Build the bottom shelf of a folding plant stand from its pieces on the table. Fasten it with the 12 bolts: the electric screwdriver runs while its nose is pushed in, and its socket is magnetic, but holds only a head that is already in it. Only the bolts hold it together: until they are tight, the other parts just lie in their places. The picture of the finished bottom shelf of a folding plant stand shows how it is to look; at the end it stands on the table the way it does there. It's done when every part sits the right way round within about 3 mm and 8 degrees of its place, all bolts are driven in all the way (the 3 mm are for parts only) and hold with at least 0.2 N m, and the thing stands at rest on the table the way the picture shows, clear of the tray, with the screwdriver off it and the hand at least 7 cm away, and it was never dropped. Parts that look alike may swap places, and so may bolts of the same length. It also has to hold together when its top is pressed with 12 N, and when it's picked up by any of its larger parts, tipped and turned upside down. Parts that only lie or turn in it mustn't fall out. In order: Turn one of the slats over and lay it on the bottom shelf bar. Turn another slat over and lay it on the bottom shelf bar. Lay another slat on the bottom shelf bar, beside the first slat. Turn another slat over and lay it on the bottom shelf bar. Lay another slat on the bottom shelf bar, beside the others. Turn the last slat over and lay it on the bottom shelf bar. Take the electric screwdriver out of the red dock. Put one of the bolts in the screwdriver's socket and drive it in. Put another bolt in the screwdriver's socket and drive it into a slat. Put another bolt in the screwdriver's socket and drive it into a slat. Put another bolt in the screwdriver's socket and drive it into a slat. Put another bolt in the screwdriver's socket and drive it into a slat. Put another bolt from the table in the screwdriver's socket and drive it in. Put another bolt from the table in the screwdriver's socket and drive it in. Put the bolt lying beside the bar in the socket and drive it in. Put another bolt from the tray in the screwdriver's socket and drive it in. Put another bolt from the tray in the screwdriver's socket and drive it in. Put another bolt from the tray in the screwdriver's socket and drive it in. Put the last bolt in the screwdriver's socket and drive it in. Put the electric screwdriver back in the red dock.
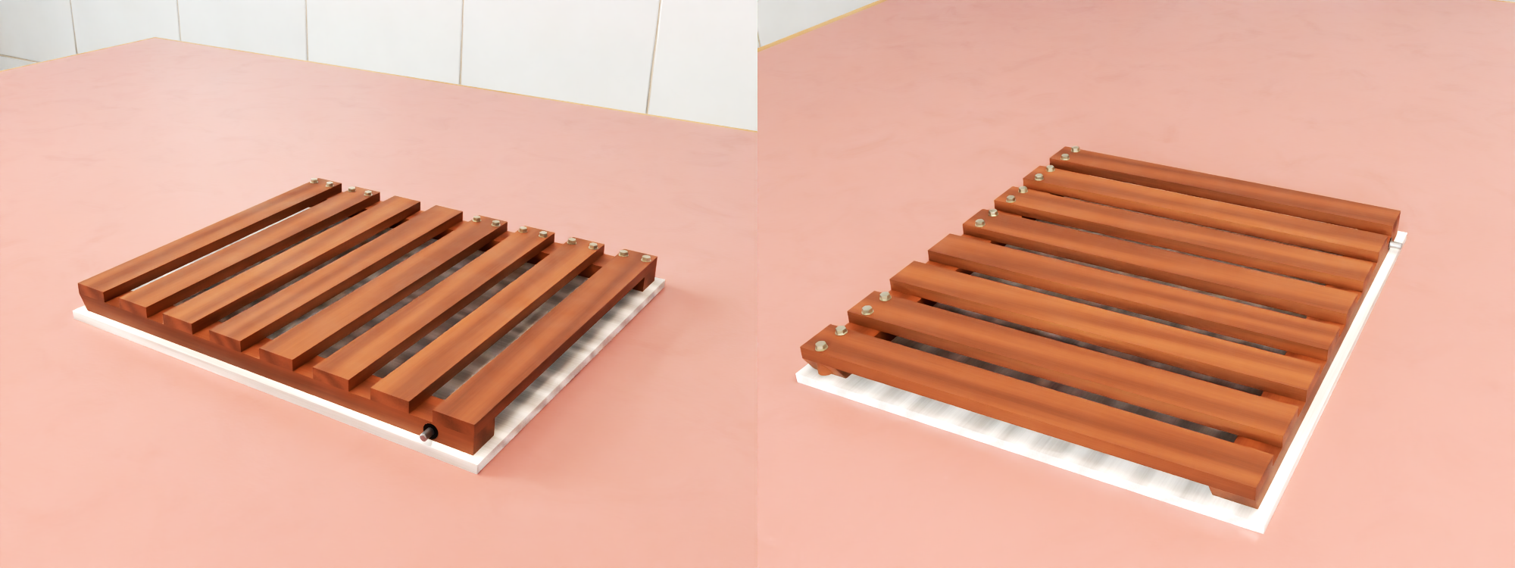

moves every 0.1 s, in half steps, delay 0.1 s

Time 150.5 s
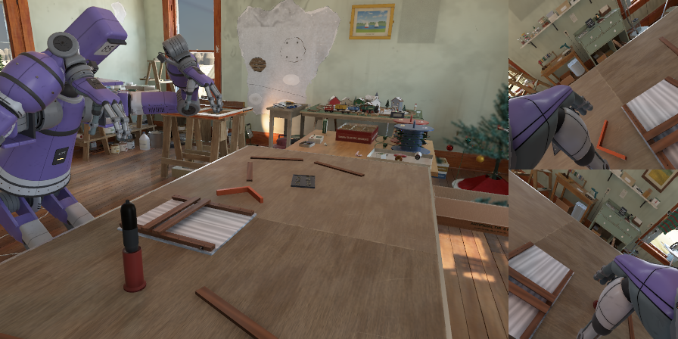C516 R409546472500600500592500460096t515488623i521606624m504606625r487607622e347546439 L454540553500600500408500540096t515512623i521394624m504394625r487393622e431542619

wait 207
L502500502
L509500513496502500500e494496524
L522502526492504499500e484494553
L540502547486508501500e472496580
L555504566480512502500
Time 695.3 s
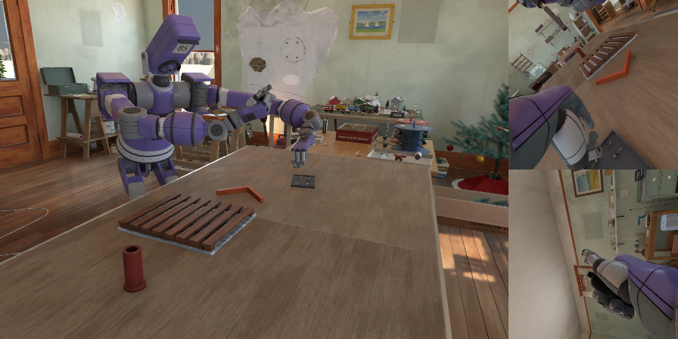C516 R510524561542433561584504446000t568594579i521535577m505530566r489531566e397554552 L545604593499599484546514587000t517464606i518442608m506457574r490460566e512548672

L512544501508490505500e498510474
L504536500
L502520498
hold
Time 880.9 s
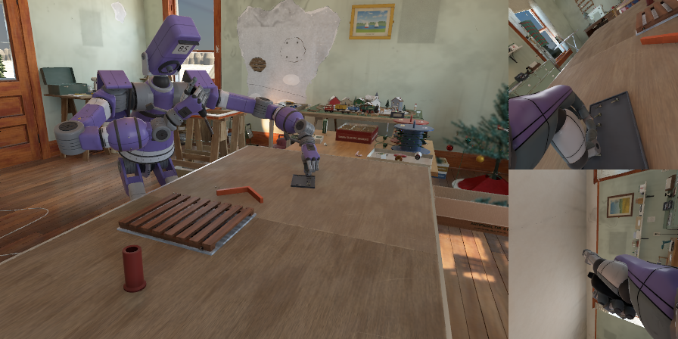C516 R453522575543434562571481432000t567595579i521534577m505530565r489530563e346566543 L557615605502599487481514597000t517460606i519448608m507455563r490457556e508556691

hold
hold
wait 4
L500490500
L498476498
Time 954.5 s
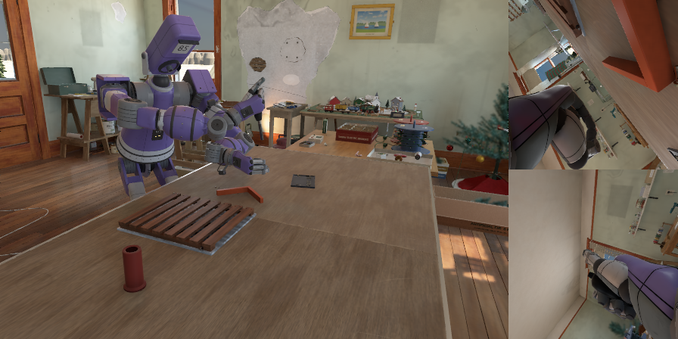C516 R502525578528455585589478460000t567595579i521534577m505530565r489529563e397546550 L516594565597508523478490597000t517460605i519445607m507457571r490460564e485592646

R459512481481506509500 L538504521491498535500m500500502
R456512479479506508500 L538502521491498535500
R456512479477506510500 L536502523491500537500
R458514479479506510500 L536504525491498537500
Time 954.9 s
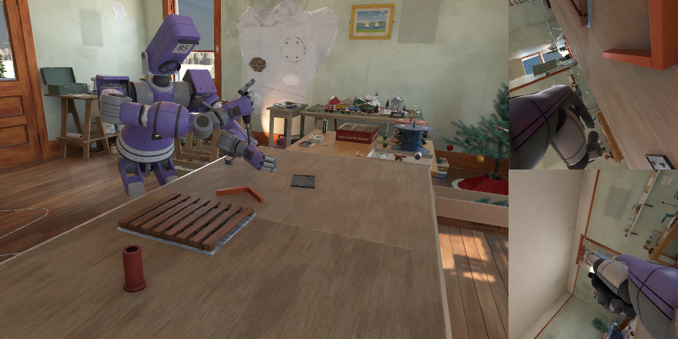C516 R494529573534469589588478458000t567595579i521534577m505530565r489529563e386541544 L524596569591535522479491597000t517464606i518442608m507457574r490459566e489591652

R458514479479506508500 L536504525491498535500e524488526
R460514479479506508500e451468488 L538504523491498535500
R458510479479508510500 L542504523491498537500
R457508481479506508500 L538506523491498535500
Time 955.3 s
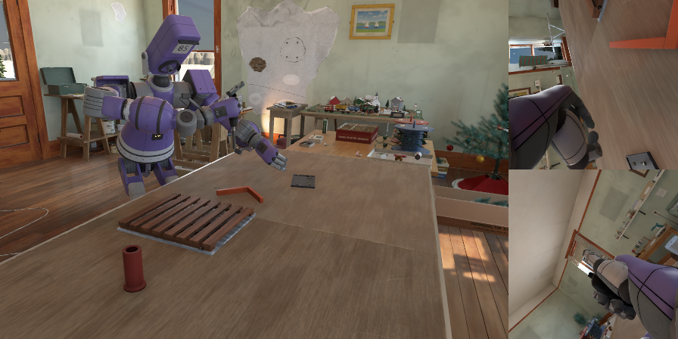C516 R485533569541485590588478457000t567595579i521534577m505530565r489529563e374536541 L531598574578560520480492598000t517464606i518442608m507457574r490459566e493588658

R456516479477506510500 L538506523491498537500
R458512479477506510500 L540502523491498537500
R460512479479506510500 L540504523491498535500
R460512479479506510500 L542506523491498535500
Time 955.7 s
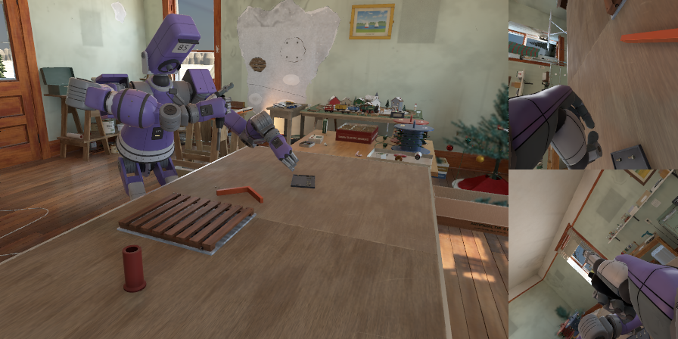C516 R476536564546502589587478455000t567595579i521534577m505530565r489529563e363529539 L539600579558580517481493598000t517464606i518442608m507457574r490459566e496585662

R460512479479506510500 L543508519491498535500
R460514479479506508500 L542508521491498535500
R459514481479506510500 L540508523491498537500
R459514481479506510500 L540506525491498537500
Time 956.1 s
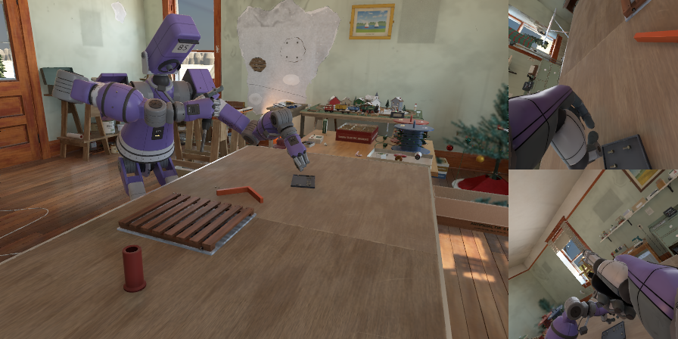C516 R467540559550517585586478454000t567595579i521534577m505530565r489529563e353524540 L547602584534593512481494598000t517464606i518442608m507457574r490459566e499582664

R460512479479506510500 L540508525491498535500
R458512479479506510500 L542508525491498535500
R458510479479506510500e459478513 L544508525491498535500
R461510481479506510500 L544510525491498535500
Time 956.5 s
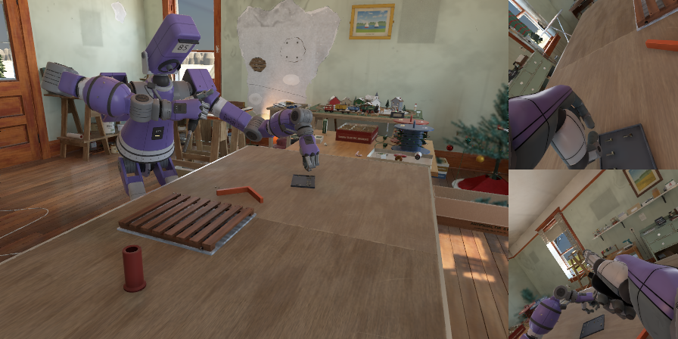C516 R458544555553533579585477453000t567595579i521534577m505530565r489529563e344519542 L555604589507600506482495598000t517464606i518442608m507457574r490459566e502577662

R469510484483504509500e469492510 L538514523491498533500
R479506488488502505500 L533528519494498530500
R486504495492502503500 L525542516496498522500
L513542509497498512500
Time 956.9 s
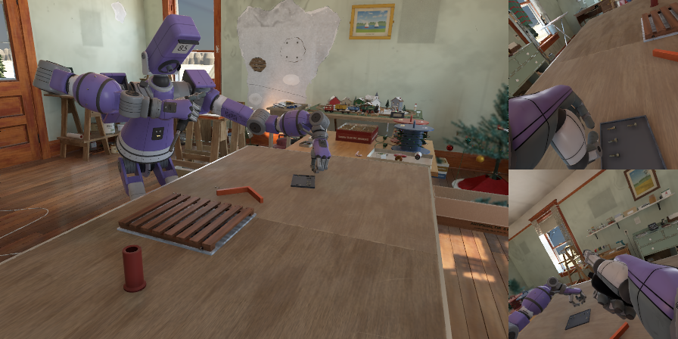C516 R453546551553543573585476452000t567595579i521534577m505530565r489529563e337517544 L562609593483599500482497598000t517464606i518442608m507457574r490459566e505567655

R498500500 L504536504
R500500500498498502500 L500522502
hold
hold
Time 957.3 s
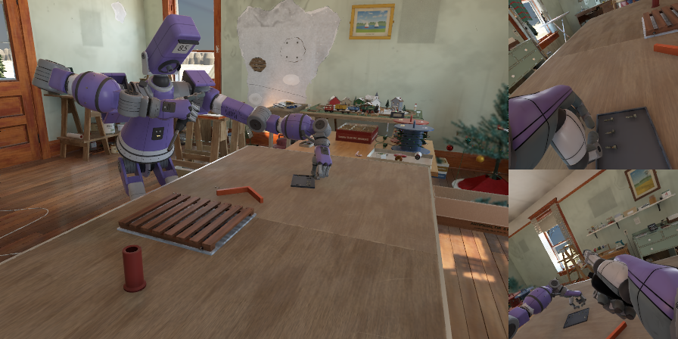C516 R452546551553544573585476453000t567595579i521534577m505530565r489529563e336517544 L562615594480598499481497598000t517464606i518442608m507457574r490459566e505564651

hold
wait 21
L498502500
L490510497
L484516497
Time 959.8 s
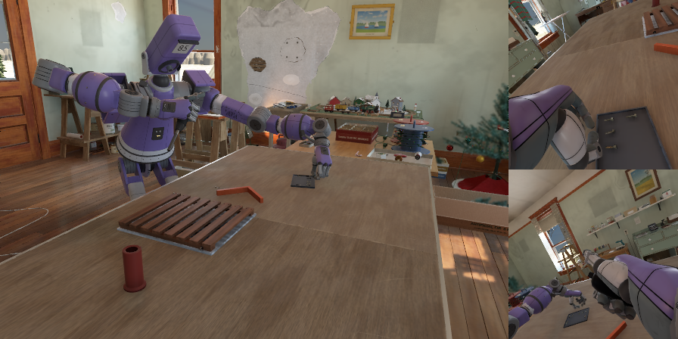C516 R452546551553544573585476453000t567595579i521534577m505530565r489529563e336516544 L562615594481598499481497598000t517464606i518442608m507457574r490459566e505564651

L480520496
L482520497
L488516497
L496512500500500500500
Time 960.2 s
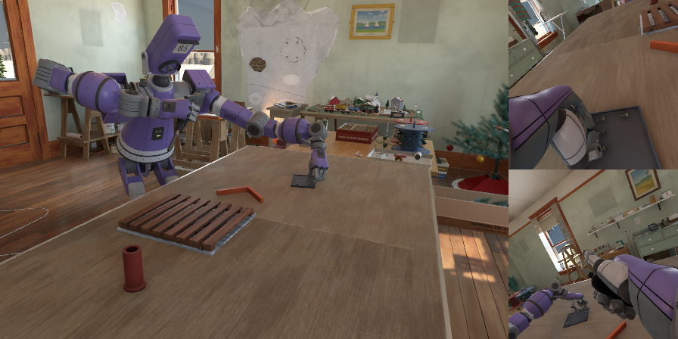C516 R452546551553544573585476453000t567595579i521534577m505530565r489529563e336516544 L559619593481598499481497598000t517464606i518442608m507457574r490459566e503571654

L500510500
L500510500
hold
hold
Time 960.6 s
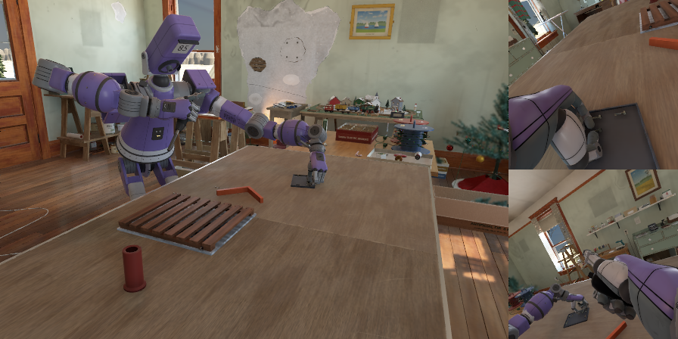C516 R452546551553544573585476453000t567595579i521534577m505530565r489529563e336516544 L558621593481598499481497598000t517464606i518442607m507457574r490459566e503572654

hold
Li500500501
hold
Li500499501
hold
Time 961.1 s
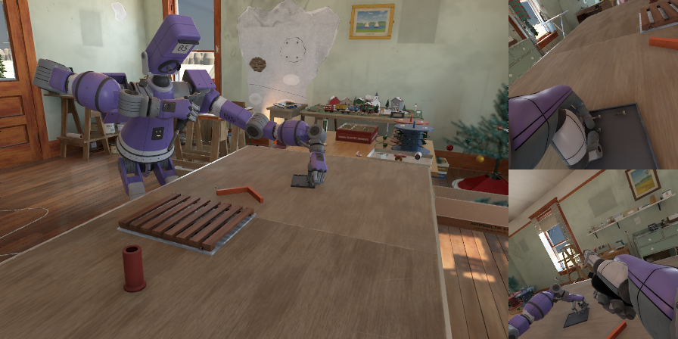C516 R452546551553544573585476453000t567595579i521534577m505530565r489529563e336516544 L558621593481598499481497598000t517464606i519443608m507457574r490459566e503572654

hold
hold
L500500500t500497500i500503500
Lt500496500i500505500
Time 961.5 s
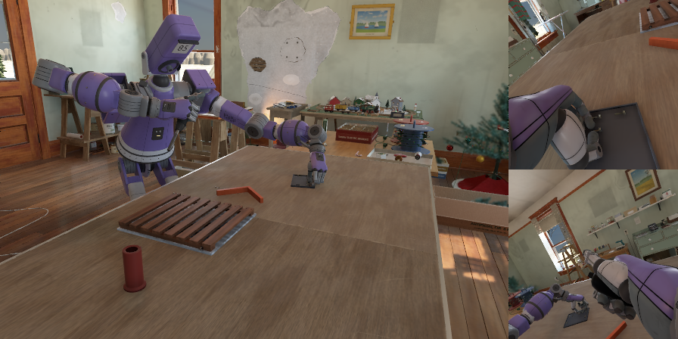C516 R452546551553544573585476453000t567595579i521534577m505530565r489529563e336516544 L558621593481598499481497598000t517464606i519443608m507457574r490459566e503572654

Lt500496500
Lt500496500i501504500
hold
Lt500501500i500501500
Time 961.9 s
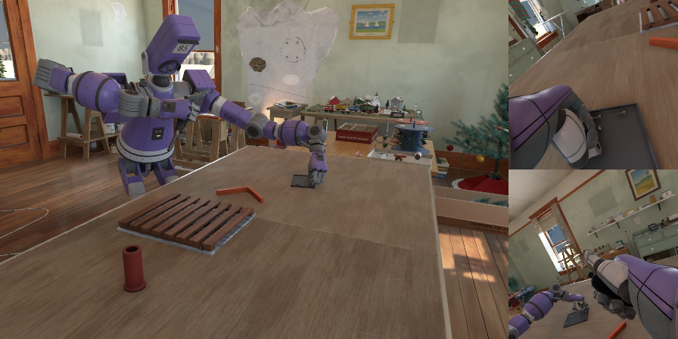C516 R452546551553544573585476453000t567595579i521534577m505530565r489529563e336516544 L558621593481598499481497598000t517461606i519447608m507457574r490459566e503572654

Lt500499498i500502498m500500499r500500499
Lt501497497i501505497m500500497r500500497
Lt501495497i501505497
Lm500500497r500500497
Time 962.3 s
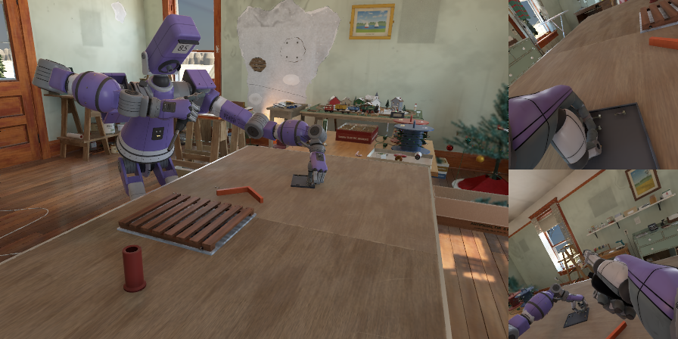C516 R452546551553544573585476453000t567595579i521534577m505530565r489529563e336516544 L558621593481598499481497598000t518461606i519448608m507457573r490459565e503572654

Lm500500497r500500497
Lm500500497
Li501505497m500500497r500500497
Lm500500497r500499497
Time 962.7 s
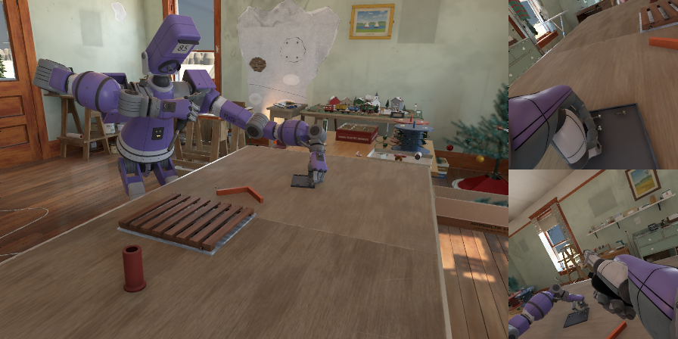C516 R452546551553544573585476453000t567595579i521534577m505530565r489529563e336516544 L558621593481598499481497598000t518461606i519448608m507457569r490459561e503572654

Lm500500497
L502496500m500500497r500499497
L502490500m500500497
L502484502m500499498r500499498
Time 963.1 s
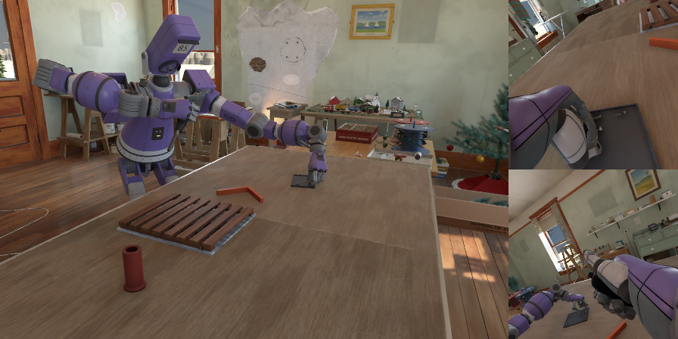C516 R452546551553544573585476453000t567595579i521534577m505530565r489529563e336516544 L558620593481598499481497598000t518460606i519448608m507457565r490458557e503571654

L500478502
L500476500m500499499r500499499
L500480500
L502488500
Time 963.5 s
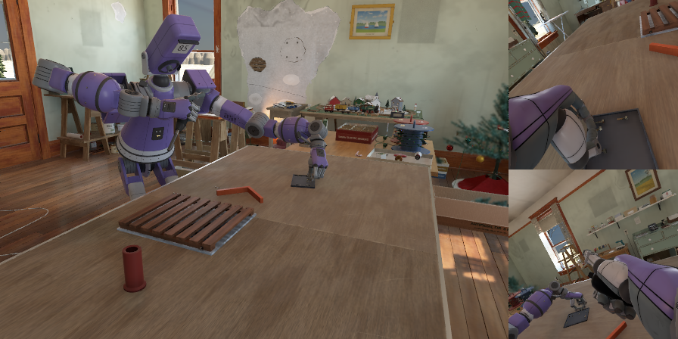C516 R452546551553544573585476453000t567595579i521534577m505530565r489529563e336516544 L558616593481598499481497598000t518460606i519448608m507456563r490457556e503571655

hold
hold
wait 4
Lt501493497i501507496r500500501
Lt502488494i502512492m500500501
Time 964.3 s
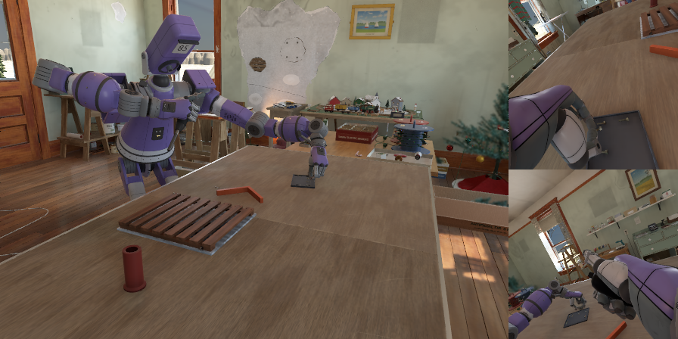C516 R452546551553544573585476453000t567595579i521534577m505530565r489529563e336516544 L559615593481598499481497598000t518460606i519448608m507455563r490457555e504570655

Lt502485491i503514489
Lt502485491i503515489
Lm500500499
Lr500500499
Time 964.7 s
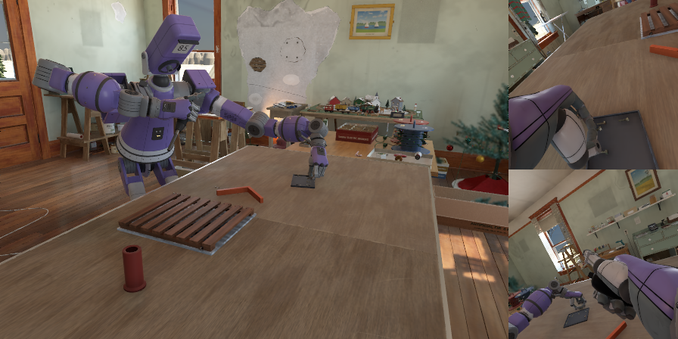C516 R452546551553544573585476453000t567595579i521534577m505530565r489529563e336516544 L559615593481598499481497598000t518460606i519448608m507455564r490457556e504570655

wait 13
Li503515488
hold
hold
hold
hold
hold
hold
hold
hold
hold
hold
hold
L498490500
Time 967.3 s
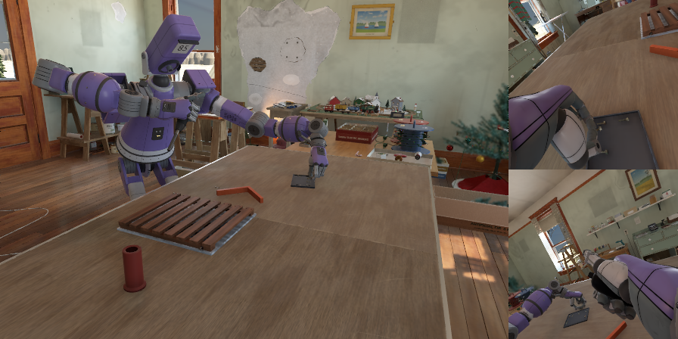C516 R452546551553544573585476453000t567595579i521534577m505530565r489529563e336516544 L559615593481598499481497598000t518460606i519448608m507455563r490457555e504570655

L498476500
L483460493502496506500
L459448481505490514500
L438448469506486523500
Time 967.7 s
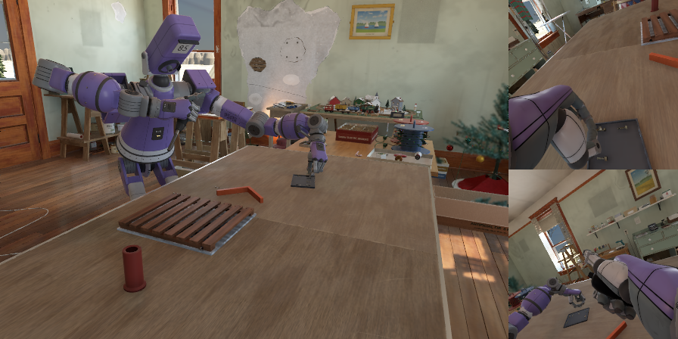C516 R452546551553544573585476453000t567595579i521534577m505530565r489529563e336516544 L557610592479598499480496598000t518460606i519448608m507455563r490457555e504570656

L427452462506482527500t503485491
L421456460508480531500
L419460462508480533500
L419460464508480533500
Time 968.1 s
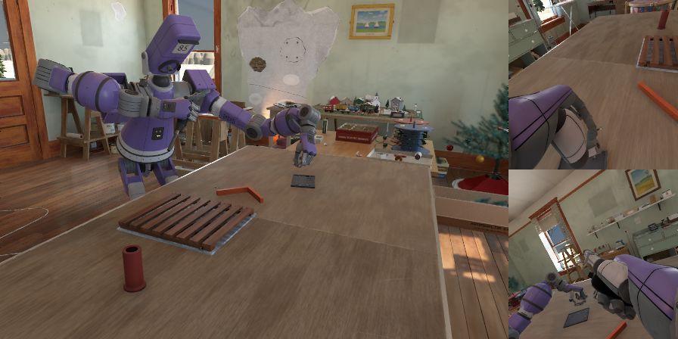C516 R452546551553544573585476453000t567595579i521534577m505530565r489529563e336516544 L539598584459591500468485593000t518460606i519448608m507455563r490457555e502573654

L419458464508480531500
L417458459508480531500
L417458457508480531500
L417458457508480531500e490506477
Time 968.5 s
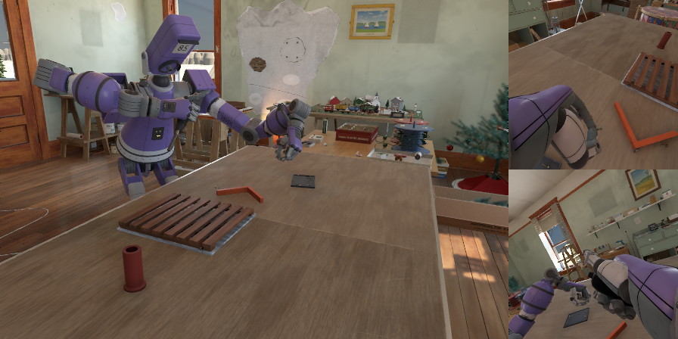C516 R452546551553544573585476453000t567595579i521534577m505530565r489529563e336516544 L521589575440580497459472587000t518460606i519448608m507455563r490457555e499577650

L417460457508480533500e495502486
L419462460508480533500e497500490
L417460459506480531500e493500485
L415460459506480531500i504516488e493500485
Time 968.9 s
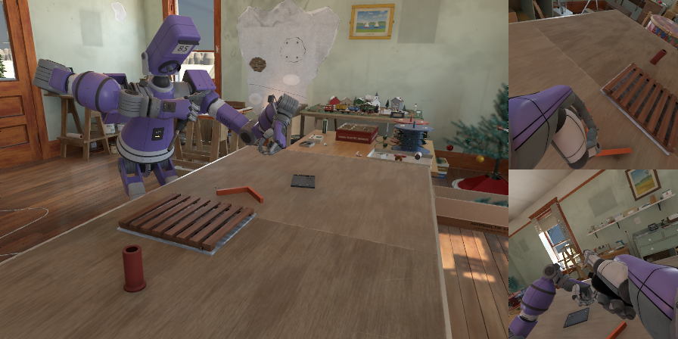C516 R452546551553544573585476453000t567595579i521534577m505530565r489529563e336517544 L502580566424564491455457578000t518460606i519448608m507455563r490457555e497578646

L417462461508480531500
L421460462508480531500
L424462466506482529500i504515488m500499500
L440470475504486522500
